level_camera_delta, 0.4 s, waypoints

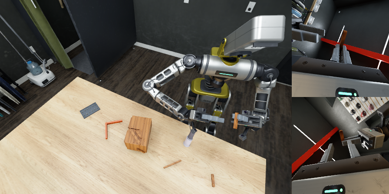R 319 595 331, 60 -60 -53, 77 62 17, 44. L 379 549 316, -77 -62 -15, 59 -61 -53, 9. Base. Camera 1000, -3 78 62, 100 3 0

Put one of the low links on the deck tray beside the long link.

R518490488499500500500 L500500501500500500491 B500500500
